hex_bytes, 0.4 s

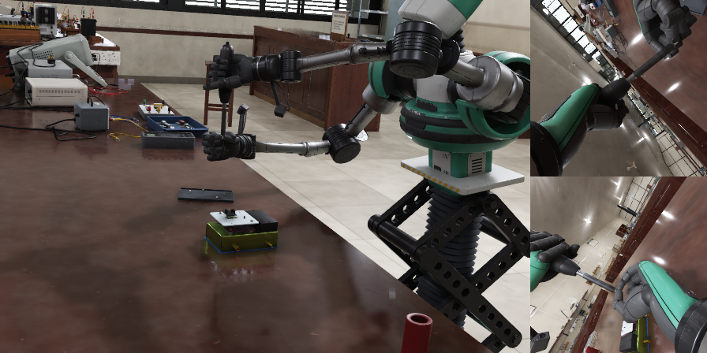R -77 349 1629, 23 -24 -94, -97 0 -23, 0, tips 17 41 106, 19 54 108, 7 45 64, -10 42 57, -22 41 52. L -139 204 1613, -95 11 -28, 26 -15 -95, 0, tips 35 -64 103, 20 -40 66, 5 -38 66, -9 -34 61, -22 -33 59. Base. Camera 540, 2 26 97, 100 -8 0

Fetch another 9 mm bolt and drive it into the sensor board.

7B18007F786680F803FFF8008008008008008008008008008008008008008008008007FF808800800800FFF800800800800800800800800800800800800800800800800800800
